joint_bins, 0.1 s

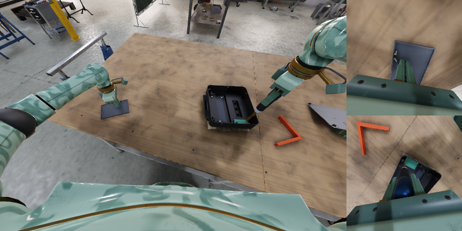R joints 109 68 -98 112 128 -108 40, 456 -341 202, 0 0 -100, -62 78 0, 35. L joints 63 45 -62 79 97 -103 168, 545 333 15, 0 0 -100, -95 -30 0, 2. Torso joints 273. Base. Head 3 58. Camera 161 4 534, 53 2 -85, 5 -100 0

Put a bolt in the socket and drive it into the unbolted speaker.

128 128 128 128 128 128 128 59 130 130 128 131 132 124 130 0 128 128 128 128 128 128
